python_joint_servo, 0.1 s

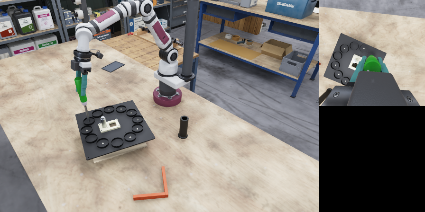R joints 4 25 82 -16 67 -24, 496 -29 263, 28 1 -96, 1 -100 -1, 34. Camera 798 796 810, -54 -58 -61, -74 67 1
arm.servo_j([0.074, 0.431, 1.436, -0.282, 1.165, -0.419])
arm.gripper.move(0.034)

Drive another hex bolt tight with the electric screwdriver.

arm.servo_j([0.073, 0.425, 1.445, -0.280, 1.156, -0.415])
arm.gripper.move(0.024)
